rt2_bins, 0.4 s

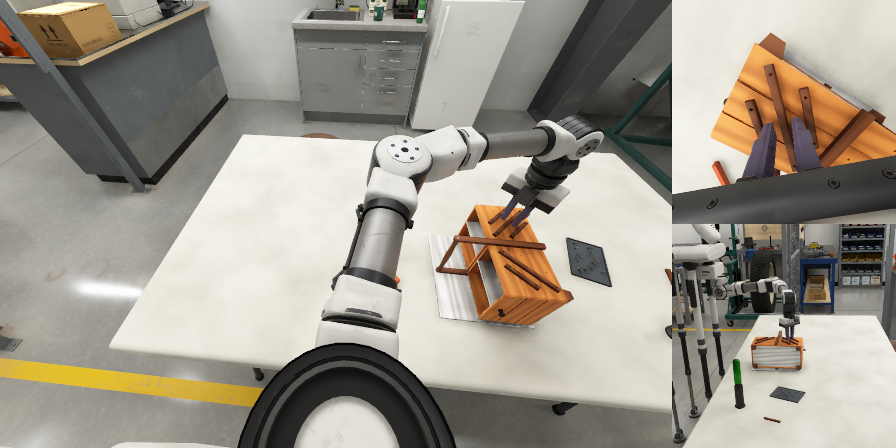R 725 -398 174, 0 0 -100, -72 -69 0, 19. Base. Head 5 49. Camera 248 7 655, 65 6 -76, 9 -100 0

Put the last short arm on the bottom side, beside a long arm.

0 128 128 138 128 128 128 210 128 128 128 128 128
